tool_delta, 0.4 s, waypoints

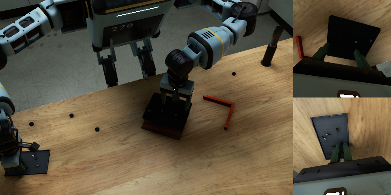R -450 993 522, -1 100 1, 19 1 -98, 11. L 101 907 732, 0 100 0, -93 0 36, 80. Camera 1022, -1 77 64, 100 1 0

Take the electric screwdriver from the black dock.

R500500500 L424452478500500511498
